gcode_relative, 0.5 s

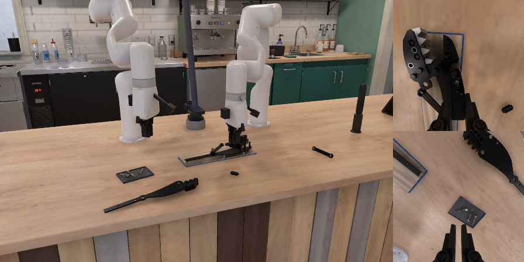R 449 -321 929, 0 0 -100, 76 -65 0, 8. L 419 22 851, 0 0 -100, 99 13 0, 18. Camera 1464 -474 1268, -90 29 -32, 31 95 -1

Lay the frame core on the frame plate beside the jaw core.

T1 G91 G1 X0.0 Y0.0 Z0.0 A0.0 B0.0 C0.0 S9.0
T2 G91 G1 X-1.4 Y-2.5 Z-4.4 A0.0 B0.0 C-2.1 S6.5
